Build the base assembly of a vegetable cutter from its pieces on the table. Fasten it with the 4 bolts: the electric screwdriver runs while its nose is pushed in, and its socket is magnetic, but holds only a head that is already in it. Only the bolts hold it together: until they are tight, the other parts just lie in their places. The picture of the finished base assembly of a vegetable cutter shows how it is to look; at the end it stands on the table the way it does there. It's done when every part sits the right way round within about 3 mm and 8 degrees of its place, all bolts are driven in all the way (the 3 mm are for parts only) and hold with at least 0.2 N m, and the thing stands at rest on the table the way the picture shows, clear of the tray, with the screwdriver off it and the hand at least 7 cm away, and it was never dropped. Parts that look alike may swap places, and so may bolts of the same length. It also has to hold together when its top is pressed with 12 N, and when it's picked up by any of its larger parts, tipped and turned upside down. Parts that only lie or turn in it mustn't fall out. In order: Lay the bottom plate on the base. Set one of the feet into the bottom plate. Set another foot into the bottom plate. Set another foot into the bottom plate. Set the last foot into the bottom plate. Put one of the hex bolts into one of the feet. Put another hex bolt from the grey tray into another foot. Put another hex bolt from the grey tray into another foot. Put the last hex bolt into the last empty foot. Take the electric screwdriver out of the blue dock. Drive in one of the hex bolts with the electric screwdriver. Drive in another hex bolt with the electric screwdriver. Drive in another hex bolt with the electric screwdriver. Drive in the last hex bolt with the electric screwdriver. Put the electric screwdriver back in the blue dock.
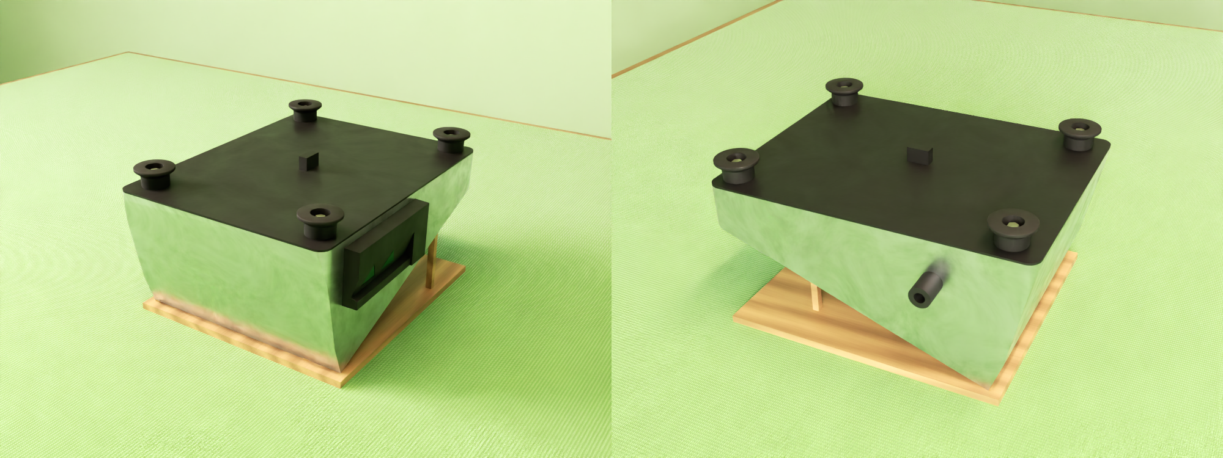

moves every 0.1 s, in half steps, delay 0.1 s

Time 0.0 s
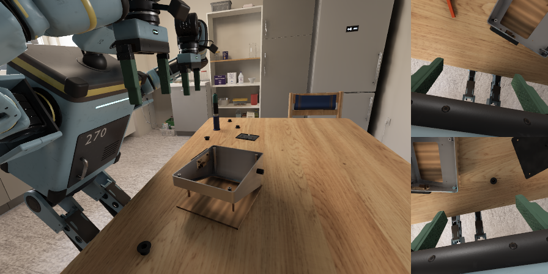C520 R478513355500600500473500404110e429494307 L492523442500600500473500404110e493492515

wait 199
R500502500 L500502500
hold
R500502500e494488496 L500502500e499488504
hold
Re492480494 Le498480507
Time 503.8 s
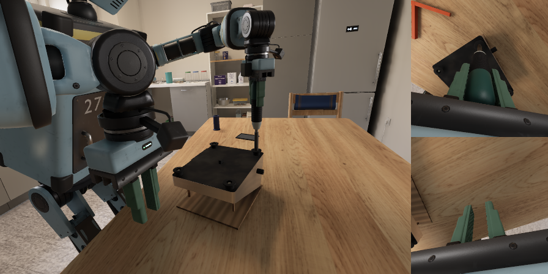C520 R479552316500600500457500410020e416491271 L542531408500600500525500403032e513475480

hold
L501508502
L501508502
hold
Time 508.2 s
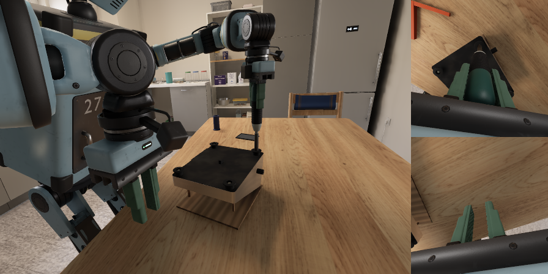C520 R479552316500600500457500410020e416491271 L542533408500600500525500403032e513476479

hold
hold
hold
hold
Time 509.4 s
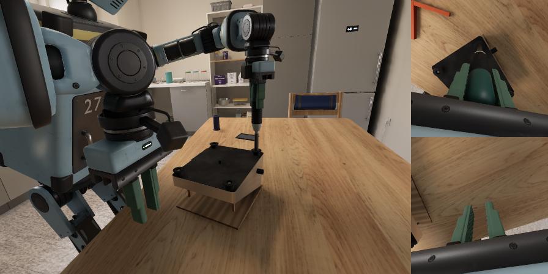C520 R479552316500600500457500410020e416491271 L542533408500600500525500403032e513476480

hold
hold
hold
hold
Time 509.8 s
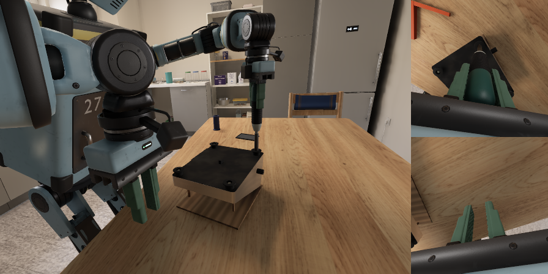C520 R479552316500600500457500410020e416491271 L542533408500600500525500403032e513476480

hold
hold
hold
hold
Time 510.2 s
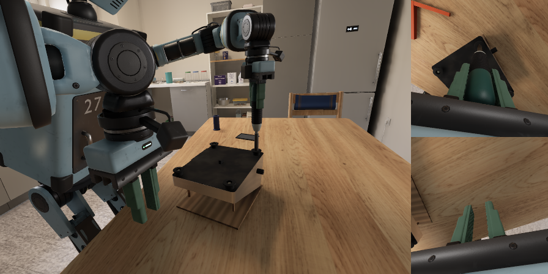C520 R479552316500600500457500410020e416491271 L542533408500600500525500403032e513476480

L500506500
L500500500
L500494500
L499486504
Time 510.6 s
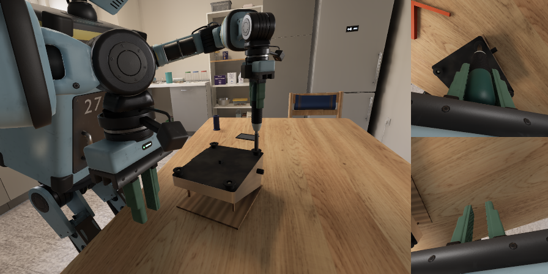C520 R479552316500600500457500410020e416491271 L542532408500600500525500403032e513476479

L499474509
L498460520e493476515
L493462536
L490468556
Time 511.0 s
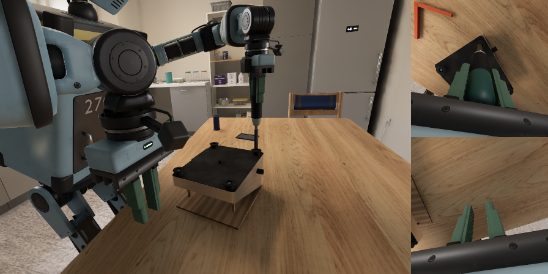C520 R479551316500600500457500410020e416491271 L542526411500600500525500403032e512472483

L490476580
L487480596e478492588
L484488601
L482496600
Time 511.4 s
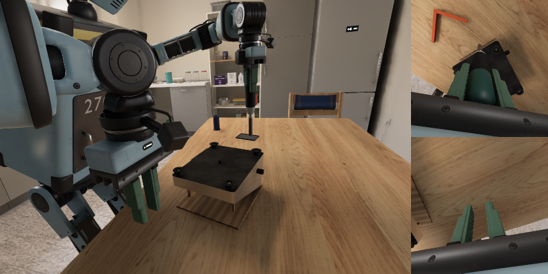C520 R479552316500600500457500410020e416492271 L539522428500600500525500403032e508471501

L482496601
L483500605e456510587
L483500605
L483502603
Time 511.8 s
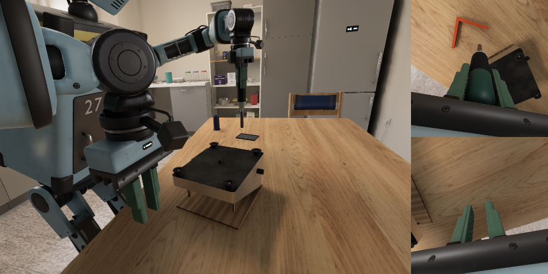C520 R479551316500600500457500410020e416491271 L535522450501600500525500403032e498474521

L483506603
L485504603
L485504603
L485504603
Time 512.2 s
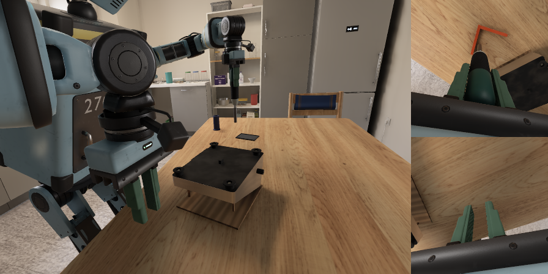C520 R479552316500600500457500410020e416491271 L532523473500600500525500403032e486480536

L485504603
L483506603
L483508603
L483508603
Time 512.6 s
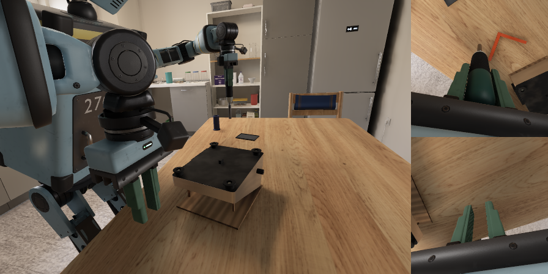C520 R479552316500600500457500410020e416491271 L529524495500600500525500403032e471487547

L485506603
L485506603
L485510603
L484512601
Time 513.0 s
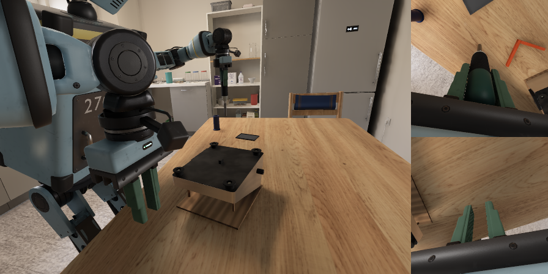C520 R479552316500600500457500410020e416491271 L525526517500600500525500403032e458492553

L485512603e456526513
L485512603
L485512603
L484510601e470516506
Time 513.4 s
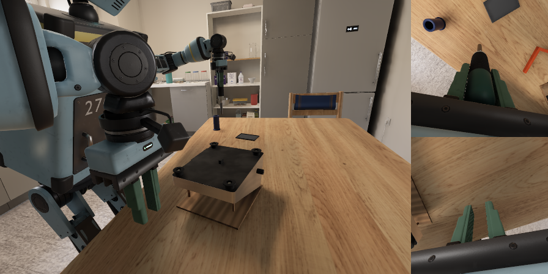C520 R479552316500600500457500410020e416492271 L522530540500600500525500403032e448497556

Re501492502 L484518601
L486520600e482512502
Re499490503 L487522596
L486538583e494516500
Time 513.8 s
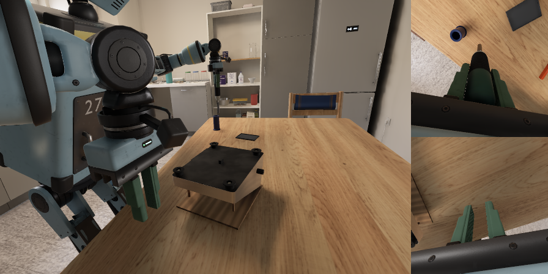C520 R479552316500600501457500410020e416492271 L518534561500600500525500403032e443499556

Re499490503 L493534566502500499500
L492552545e499516498
Re499488503 L500542525
L496556512e497516499
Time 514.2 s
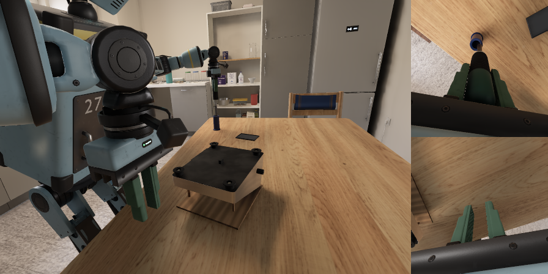C520 R479552316500600500457500410020e416493271 L516543574499600500525500403032e442500556

Re498488501 L503534503
L498538501
L502516499e498504501
Re500502500 L498514501
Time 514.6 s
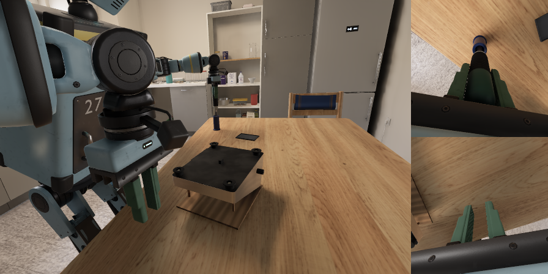C520 R479551316501600500457500410020e416492271 L516552575500600500525500403032e442501556

L500502500e500506500
Re498494501
Le502508499
hold
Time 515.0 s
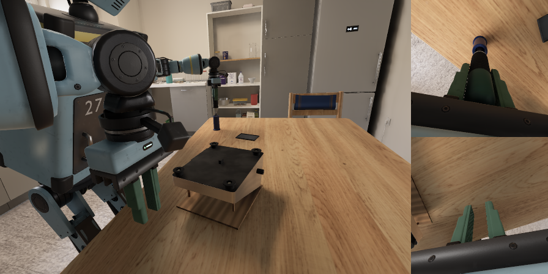C520 R479552316499600500457500410020e416492271 L516554576499600501525501403032e442501556

hold
hold
hold
hold
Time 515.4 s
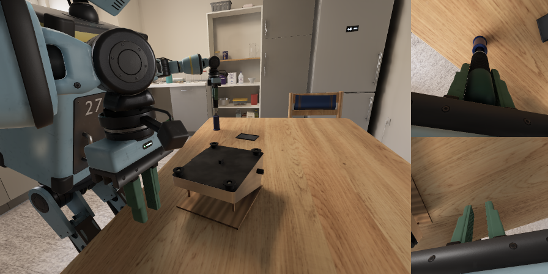C520 R479552316500600500457500410020e416492271 L516553575500600500525501403032e442501556

L499500498
L499502498
L500506500
L500508500
L499510498
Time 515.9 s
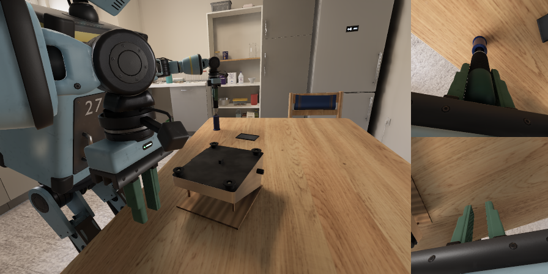C520 R479552316500600500457500410020e416492271 L516554575500600500525501403032e442501556

L499508498
L498508501
L498508501
L500510500
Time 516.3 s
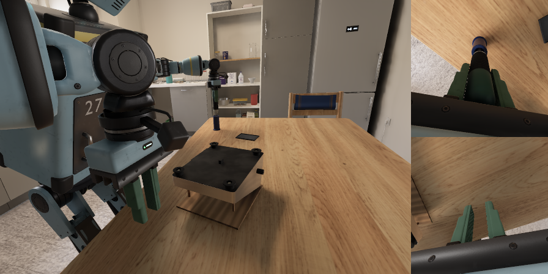C520 R479552316500600500457500410020e416492271 L516556575500600501525501403032e441502556

L500508500
L500508500
L500508500
L500508500
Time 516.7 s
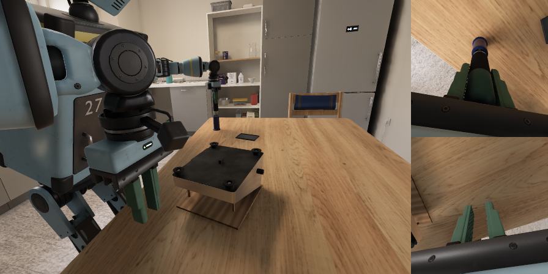C520 R479552316500600500457500410020e416492271 L516559575500600500525501403032e442502556

L500508500
L499508498
L499508498
L500506500
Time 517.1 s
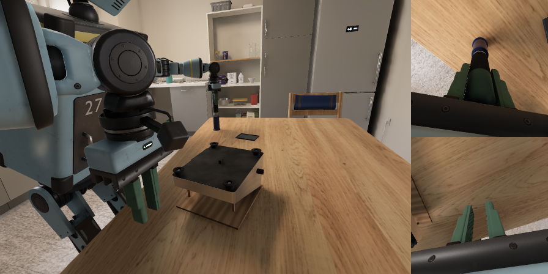C520 R479552316500600500457500410020e416492271 L516561575500600500525501403032e442502556

L500504500
L502504499
L500504500
L500504500
